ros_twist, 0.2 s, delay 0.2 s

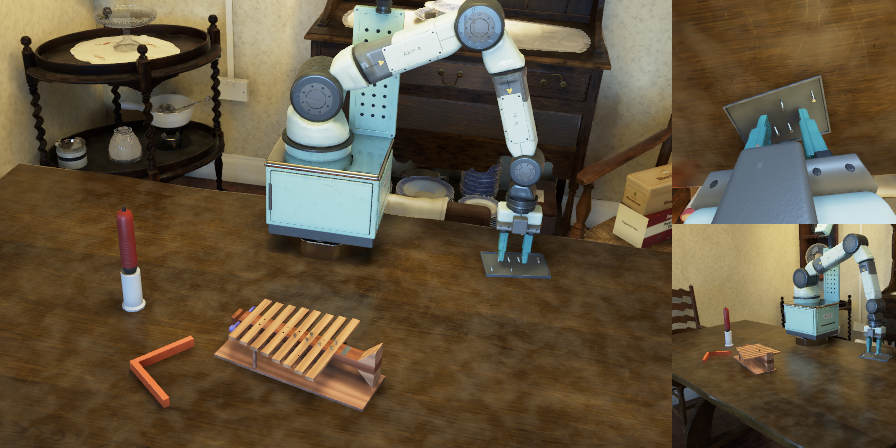R 8 435 35, 5 1 -100, 7 -100 -1, 42. Camera 1684 339 1072, -84 -16 -51, -21 98 4

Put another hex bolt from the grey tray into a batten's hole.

twist: {linear: {x: 0.000, y: 0.001, z: -0.025}, angular: {x: 0.00, y: 0.00, z: 0.00}}
gripper: {position: 0.012}
